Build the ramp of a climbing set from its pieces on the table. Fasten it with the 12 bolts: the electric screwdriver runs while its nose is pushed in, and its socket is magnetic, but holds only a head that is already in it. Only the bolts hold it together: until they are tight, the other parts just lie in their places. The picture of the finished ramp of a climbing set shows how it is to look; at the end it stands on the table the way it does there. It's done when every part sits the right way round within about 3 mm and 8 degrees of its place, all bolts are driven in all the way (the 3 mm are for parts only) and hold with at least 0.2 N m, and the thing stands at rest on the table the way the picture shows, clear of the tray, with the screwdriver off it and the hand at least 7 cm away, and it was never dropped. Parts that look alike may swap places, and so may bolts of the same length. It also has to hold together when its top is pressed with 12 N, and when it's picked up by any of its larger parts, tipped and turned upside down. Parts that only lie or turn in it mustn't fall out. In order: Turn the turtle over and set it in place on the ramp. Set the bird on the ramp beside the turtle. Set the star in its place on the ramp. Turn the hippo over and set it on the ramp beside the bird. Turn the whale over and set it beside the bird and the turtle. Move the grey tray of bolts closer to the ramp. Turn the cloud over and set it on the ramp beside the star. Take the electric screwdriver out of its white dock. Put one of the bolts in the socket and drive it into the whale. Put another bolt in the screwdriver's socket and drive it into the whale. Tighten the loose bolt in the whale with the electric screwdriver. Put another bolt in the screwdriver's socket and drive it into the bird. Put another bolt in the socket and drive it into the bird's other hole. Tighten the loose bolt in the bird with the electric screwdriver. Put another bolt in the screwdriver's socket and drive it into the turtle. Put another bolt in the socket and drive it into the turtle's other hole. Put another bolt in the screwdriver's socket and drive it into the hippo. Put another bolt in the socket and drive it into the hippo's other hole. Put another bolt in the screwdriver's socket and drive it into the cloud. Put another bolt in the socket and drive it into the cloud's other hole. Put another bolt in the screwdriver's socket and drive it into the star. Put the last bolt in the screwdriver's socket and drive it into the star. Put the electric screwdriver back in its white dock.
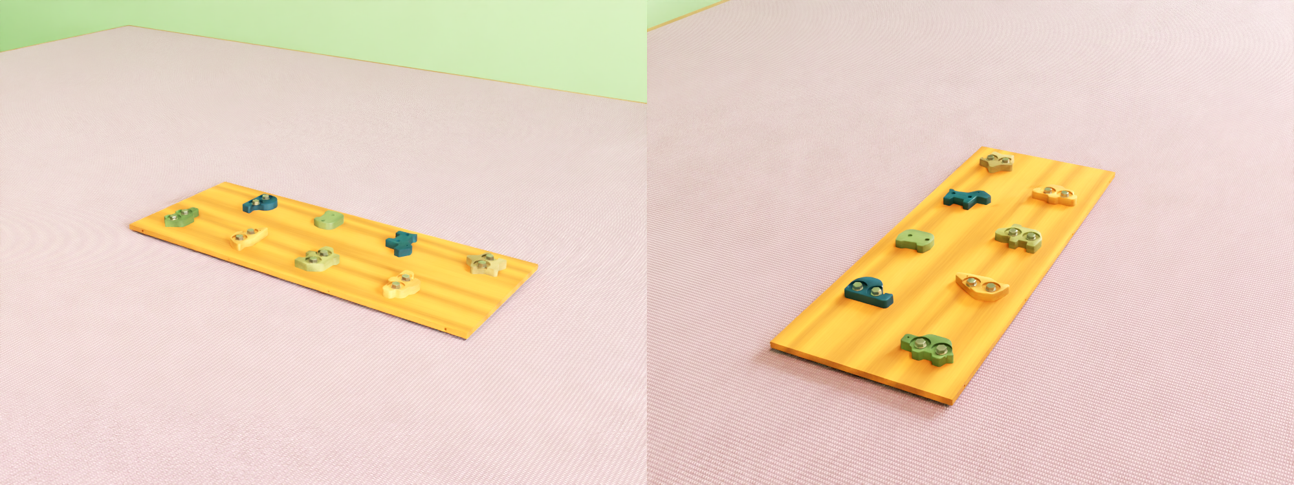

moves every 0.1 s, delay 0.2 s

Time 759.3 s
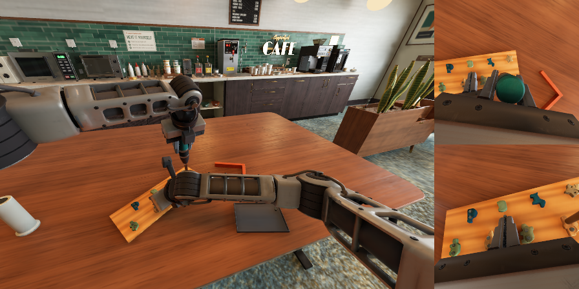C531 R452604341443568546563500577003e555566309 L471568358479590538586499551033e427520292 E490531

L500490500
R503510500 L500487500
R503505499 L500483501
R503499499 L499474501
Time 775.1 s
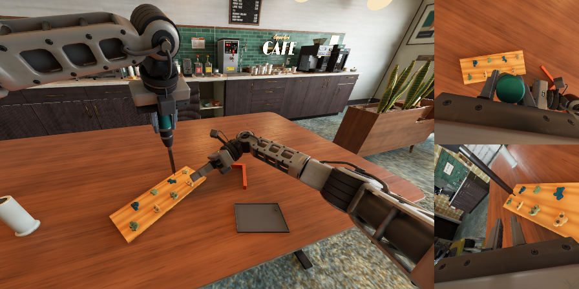C531 R482583338419537454482559579018e571562308 L465544346480591536586499551033e418507284 E490531

R527507495480519471500 L502521540500501501500
R528507496481521471500 L503520538
R528507496481523472500 L503519532
R529506495483524473500 L502516522
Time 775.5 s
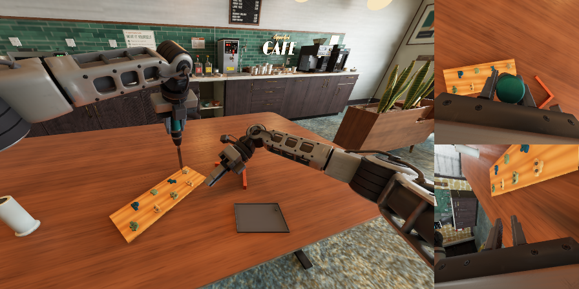C531 R494587336429558460532577554018e583554307 L466554364479591536586500550033e429514290 E490531

R529506495484526473500 L501513513
R529506496486527474500 L501512505
R528506496487529475500e514478493 L501509501
R527506495488531476500
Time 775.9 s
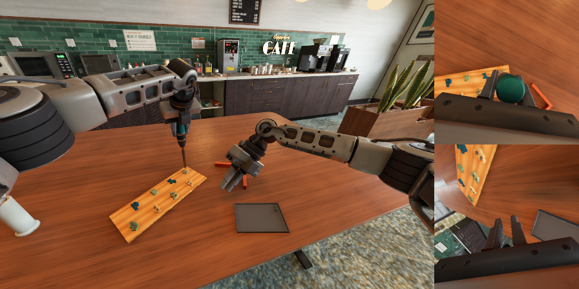C531 R507589334443576468576563514018e591545304 L467561373479591536586500550033e439519293 E490531

R527506495490531477500
R529507496492532478500
R529505496494534479500 L500499500
R528504496496535479500
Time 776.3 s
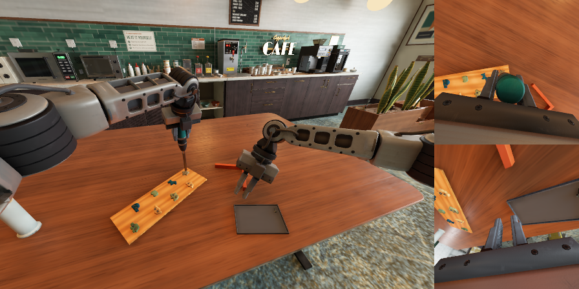C531 R518594332457587476589536471018e597538301 L467565373479591536587500550033e438521293 E490531

R528504496497535480500
R530505496499536482500
R529506496501537483500e508490491
R526506496503537484500
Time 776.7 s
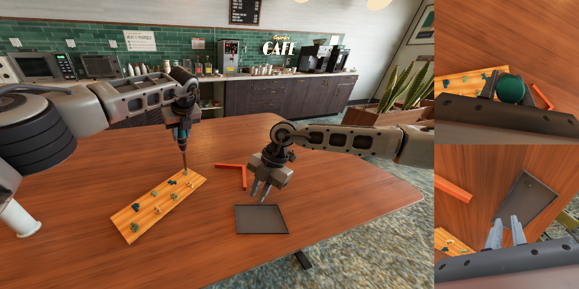C531 R532596330480597489563504422018e602533297 L467565373479591536587500550033e439521293 E490531

R521506497504531487500
R516509497503521492500
R511513497501511496500
R505515499
